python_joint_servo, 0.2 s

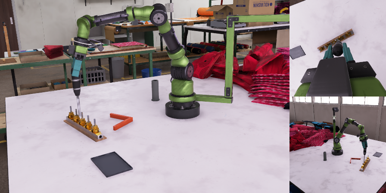R joints 14 28 -58 84 10 77 -47, 294 -403 253, 20 -23 -95, -76 -65 0, 33. Camera 1451 399 540, -89 -36 -29, -37 93 -4
arm.servo_j([0.245, 0.481, -1.009, 1.469, 0.172, 1.339, -0.819])
arm.gripper.move(0.033)

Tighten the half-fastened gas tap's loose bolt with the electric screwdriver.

arm.servo_j([0.246, 0.486, -1.007, 1.478, 0.180, 1.325, -0.816])
arm.gripper.move(0.000)
